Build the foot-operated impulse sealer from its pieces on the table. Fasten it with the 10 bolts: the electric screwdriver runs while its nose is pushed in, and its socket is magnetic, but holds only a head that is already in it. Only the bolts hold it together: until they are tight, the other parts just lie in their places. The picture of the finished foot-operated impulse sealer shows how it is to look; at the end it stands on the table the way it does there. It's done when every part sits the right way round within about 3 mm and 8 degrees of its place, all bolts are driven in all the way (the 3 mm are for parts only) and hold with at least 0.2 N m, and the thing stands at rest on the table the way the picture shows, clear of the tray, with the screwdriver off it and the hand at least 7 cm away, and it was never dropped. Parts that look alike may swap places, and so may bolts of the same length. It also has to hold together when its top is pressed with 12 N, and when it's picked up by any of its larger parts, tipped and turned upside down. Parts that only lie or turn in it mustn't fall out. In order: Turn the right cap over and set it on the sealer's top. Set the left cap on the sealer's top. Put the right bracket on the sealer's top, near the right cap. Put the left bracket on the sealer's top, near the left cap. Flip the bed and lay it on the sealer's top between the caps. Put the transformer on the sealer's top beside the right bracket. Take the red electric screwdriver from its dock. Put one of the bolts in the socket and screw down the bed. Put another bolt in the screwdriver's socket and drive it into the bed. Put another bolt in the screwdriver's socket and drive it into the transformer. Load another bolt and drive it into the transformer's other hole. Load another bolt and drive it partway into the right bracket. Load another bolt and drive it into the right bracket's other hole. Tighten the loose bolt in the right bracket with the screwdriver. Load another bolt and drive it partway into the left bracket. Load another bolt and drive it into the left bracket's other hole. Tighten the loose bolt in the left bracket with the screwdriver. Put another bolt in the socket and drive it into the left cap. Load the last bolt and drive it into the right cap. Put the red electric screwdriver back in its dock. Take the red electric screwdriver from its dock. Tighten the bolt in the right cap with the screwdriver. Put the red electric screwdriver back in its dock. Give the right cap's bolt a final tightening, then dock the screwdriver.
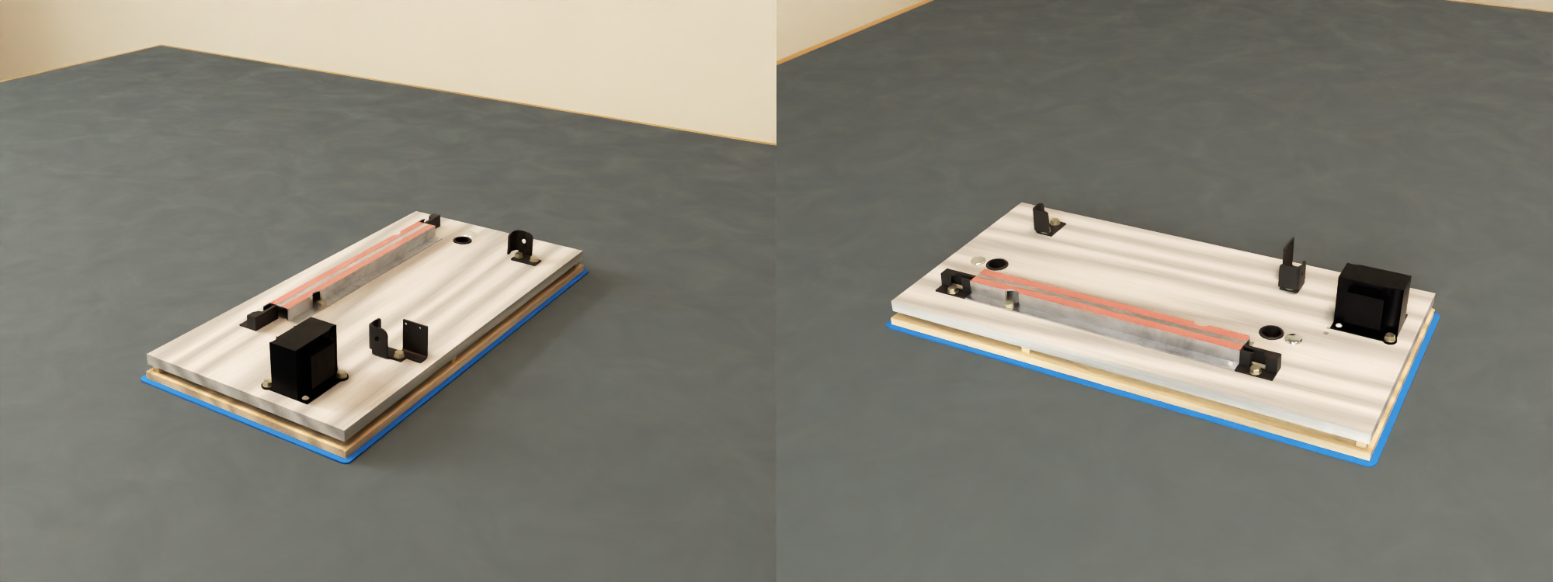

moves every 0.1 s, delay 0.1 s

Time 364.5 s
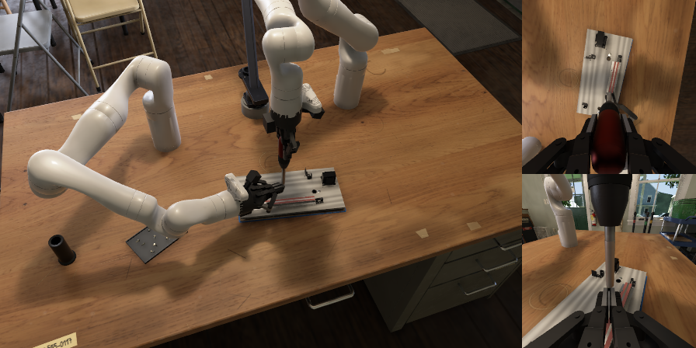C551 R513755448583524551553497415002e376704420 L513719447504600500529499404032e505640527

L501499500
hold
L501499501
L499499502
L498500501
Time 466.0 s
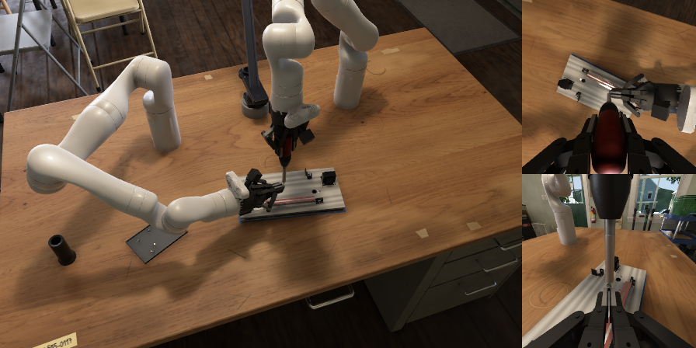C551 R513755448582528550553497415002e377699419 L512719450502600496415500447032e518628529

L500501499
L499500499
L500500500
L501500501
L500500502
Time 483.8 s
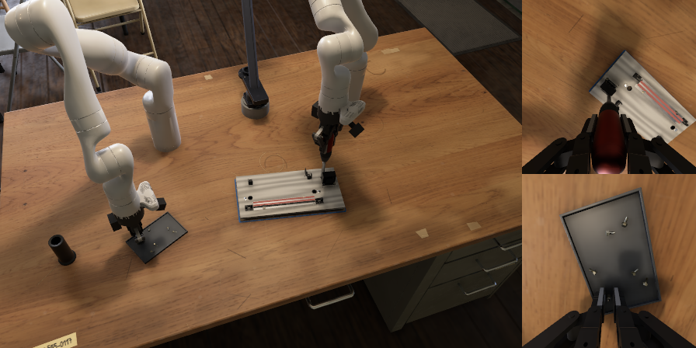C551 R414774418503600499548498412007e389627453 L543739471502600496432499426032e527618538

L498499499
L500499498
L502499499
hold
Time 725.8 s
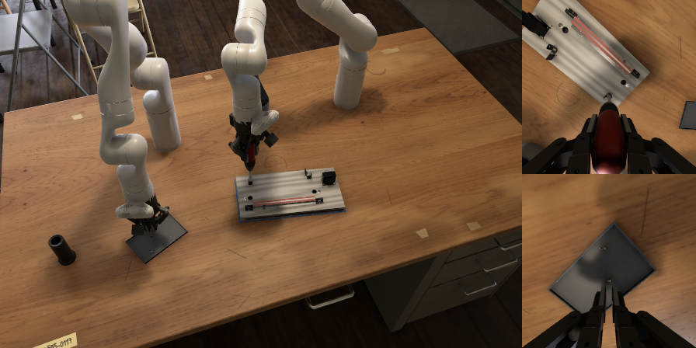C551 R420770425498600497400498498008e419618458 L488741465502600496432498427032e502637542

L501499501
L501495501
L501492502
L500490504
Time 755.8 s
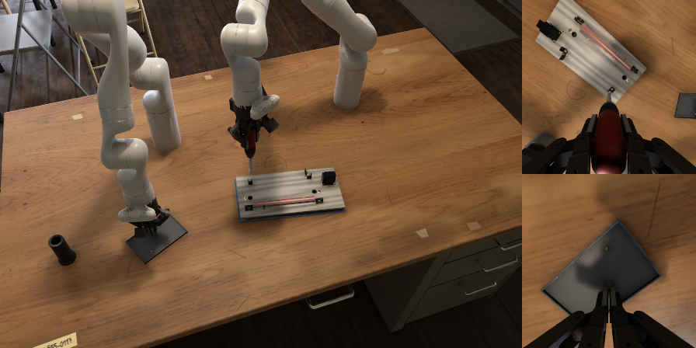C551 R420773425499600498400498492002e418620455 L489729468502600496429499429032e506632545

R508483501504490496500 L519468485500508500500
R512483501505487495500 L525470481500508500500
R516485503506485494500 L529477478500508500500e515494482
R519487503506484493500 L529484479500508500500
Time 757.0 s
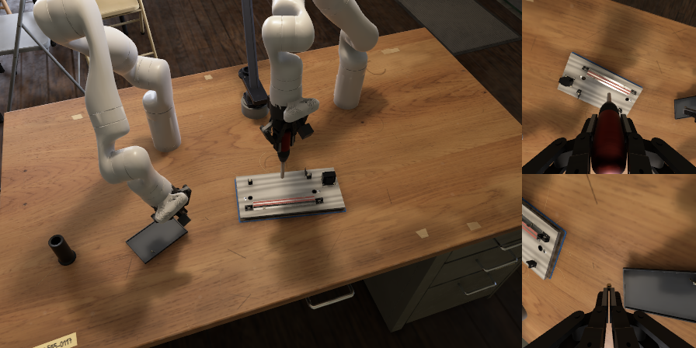C551 R445759429524594524431534436002e405622453 L511715452501600496415499447032e519626530

R524497505502486487500
R524497506502486487500
R524497507502486486500
R524497506501487486500
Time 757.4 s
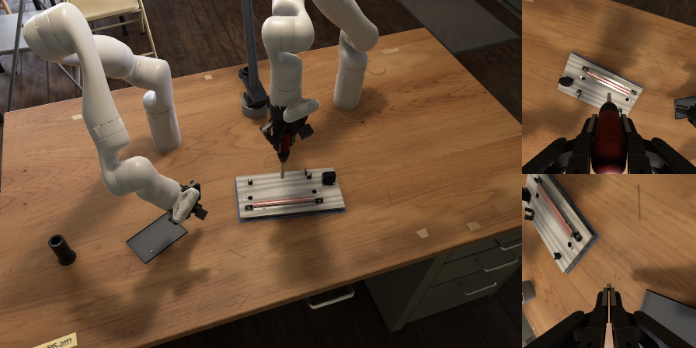C551 R456758431535588533454547424002e399628447 L511715452501600496415499447032e519626530

R525497506501488485500
R525498506500488485500
R524499507500489485500
R524499507499489484500
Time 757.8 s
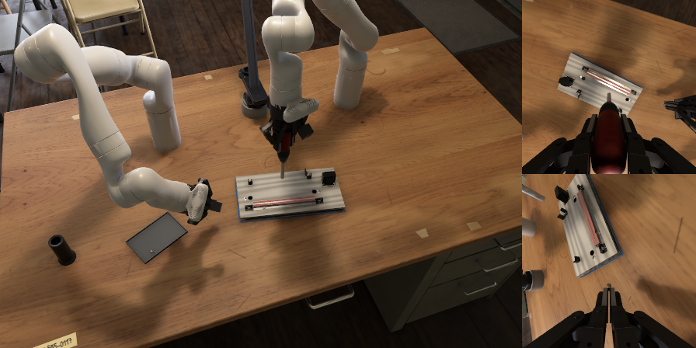C551 R467757434546579541480554418002e393636441 L511715452501600496415499447032e519626530

R524499507498489484500
R524499507498490483500
R525498507498491483500
R524498506497492483500
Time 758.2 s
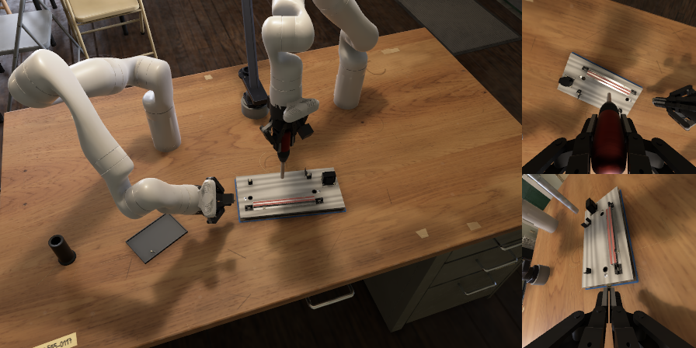C551 R478756437556568547506553415002e388647434 L511715452501600496415499447032e519626530

R525498506497492483500
R525499507496493483500
R525500507496494482500
R525501506495494482500
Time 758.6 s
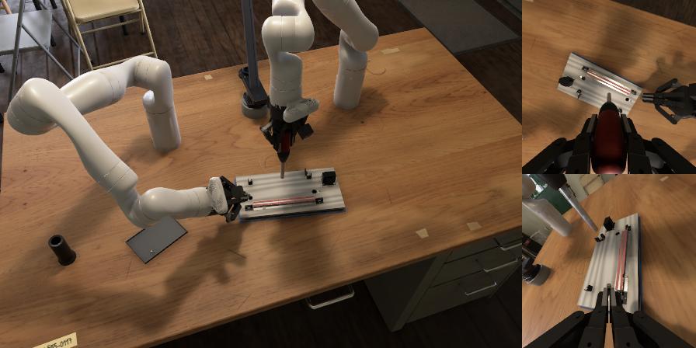C551 R489755440566556550528543415002e382660428 L511715452501600496415499447032e519626530

R524502507495495482500
R524501508495496482500
R523500508494496482500
R524501508493497482500
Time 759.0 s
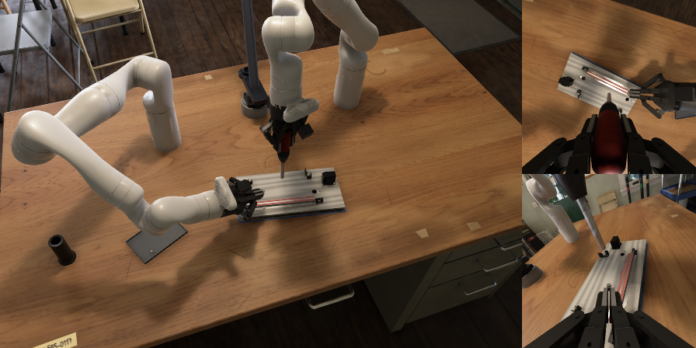C551 R500755442575541552545527415002e378677423 L511715452501600496415499447032e519626530

R524502509493498483500
R522502510494498484500
R519501510495499486500
R515500508496499489500
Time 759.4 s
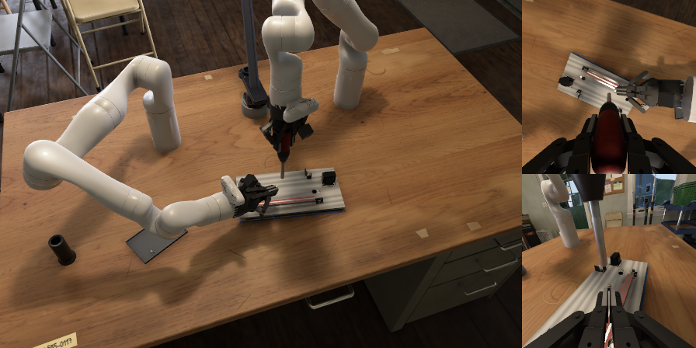C551 R510756446581527551552506415002e376696420 L511715452501600496415499447032e519626530

R510500505497500492500
R505499502498500496500
hold
R500500500500500500500
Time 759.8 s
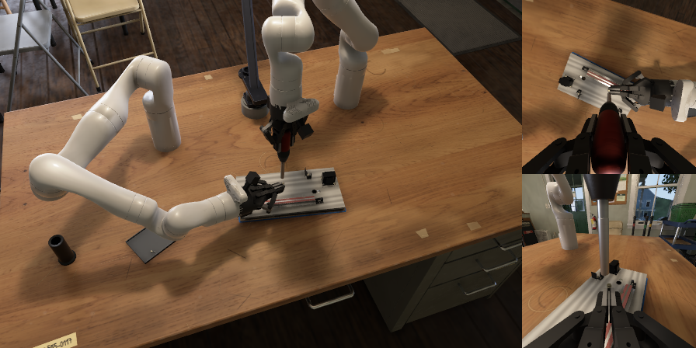C551 R514755448583521551553497415002e375707420 L511715452501600496415499447032e519626530

hold
hold
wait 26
L501500500
L502503499
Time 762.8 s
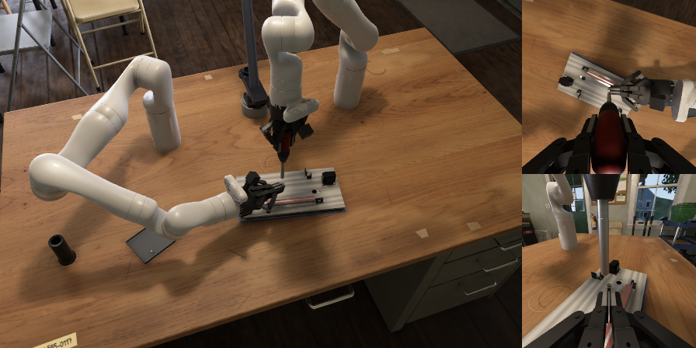C551 R514755448583521551553497415002e375707420 L511715452501600496415499447032e519626530

L502506498
L502508498
L502508498
R500499500 L501506498
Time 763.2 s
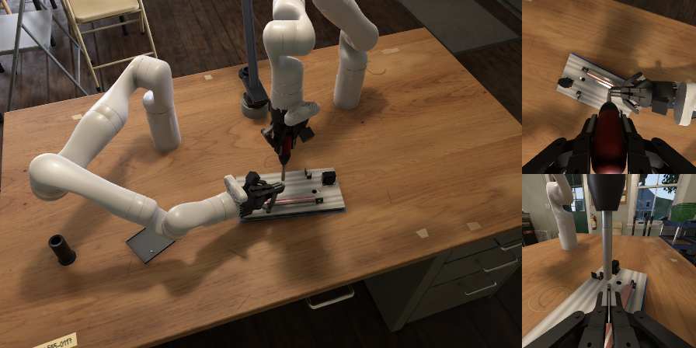C551 R514755448583521551553497415002e375707420 L512718451501600496415499447032e519627529

L500503499
L500501500
L500501500
L500501501
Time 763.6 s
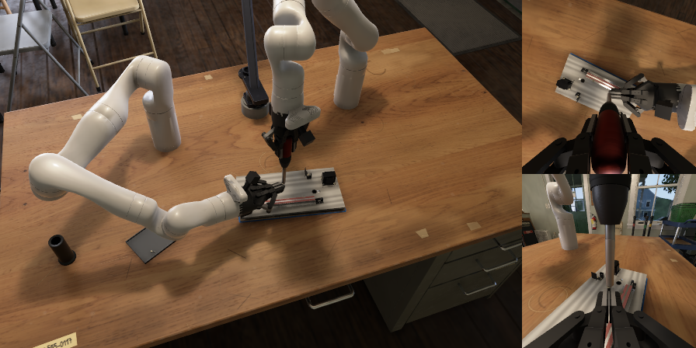C551 R514755448583521551553497415002e375707420 L512720450501600496415499447032e518627529

hold
L500500502
L499500501
L498500499
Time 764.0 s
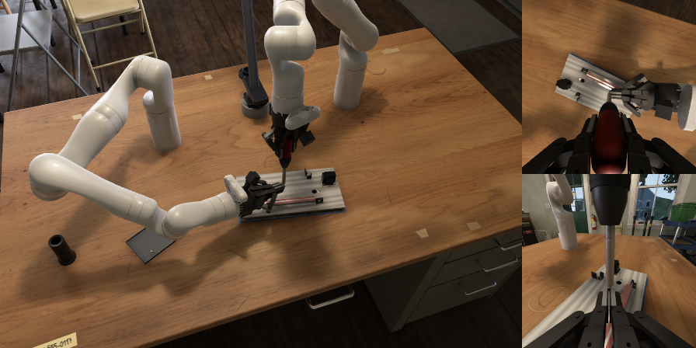C551 R514755448583521551553497415002e375707420 L512720451501600496415499447032e518627529

L499500498
L501500498
R500500500500500499500 L502500499
L501500500
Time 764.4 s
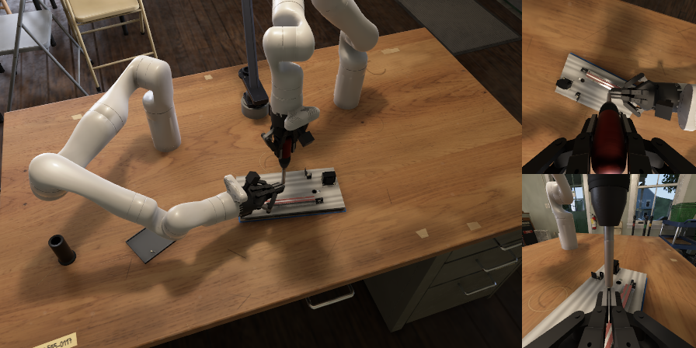C551 R513755448583521551552497415002e375707420 L512720450501600497415499447032e518628528

L500500501499498500500
L500500501499494500500e494503503
L499500501500489500500
L499501500500484499500
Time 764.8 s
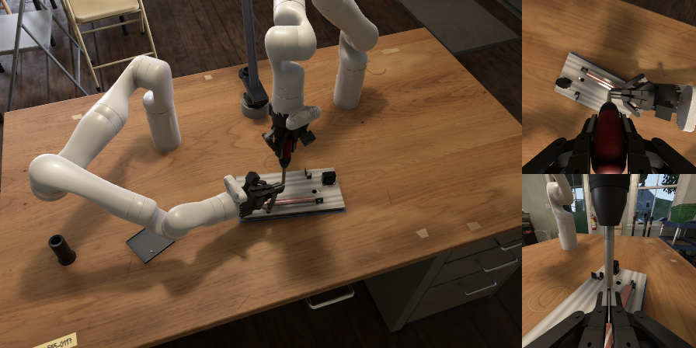C551 R513755448584521551552497415002e375707420 L512720451501600496417498444032e518628529

L499500500500482499500
L500500500500481500500
L501500500500481500500
L500500500500481500500
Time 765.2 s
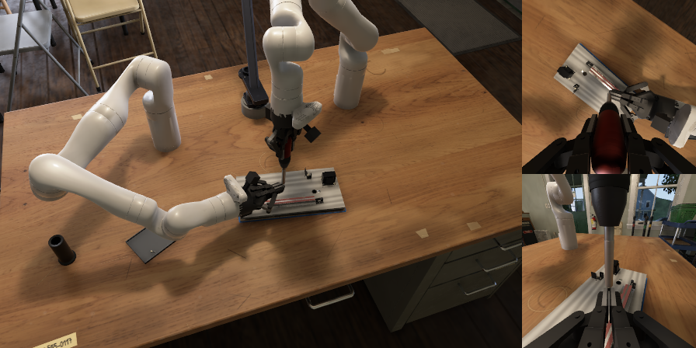C551 R513755448584521551552497415002e375707420 L512720450502600497435499424032e515630529

R500500500 L500499500500481500500
L500499500500481500500
L500499500500481500500
L500499499500481500500e492508499
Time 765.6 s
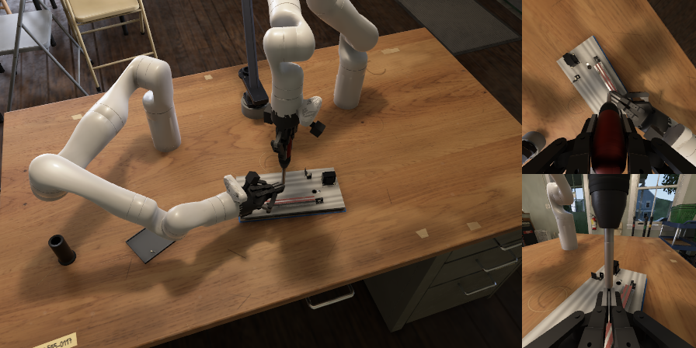C551 R513755448584521551553497415002e375707420 L512720449503600497459499409032e513632529

L500499499500481500500
L500499500500482499500
L500499500500482499500
L501500500500481500500
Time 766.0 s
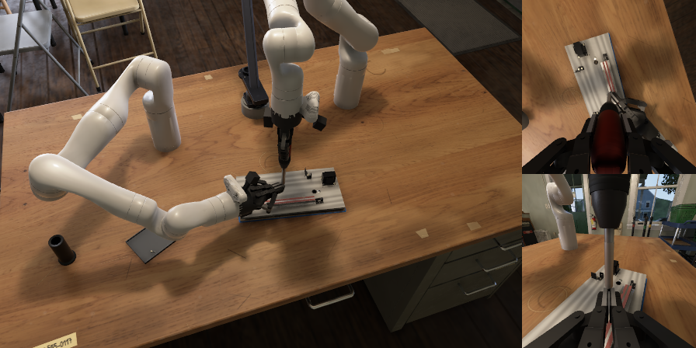C551 R513755448584521551552497415002e375707420 L512720448504600498486499401032e510635528

L501500500500481500500
L501499500500481500500
L500499500500481499500
L500499500500481499500e492509499
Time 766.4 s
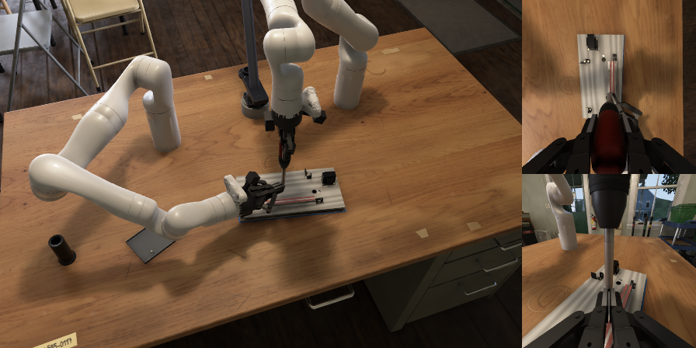C551 R514755448584521551552497415002e375707420 L513720448504600499514499401032e508637528

L500499500500485499500
L500499500500496499500
R500500500 L500499500500505499500
hold
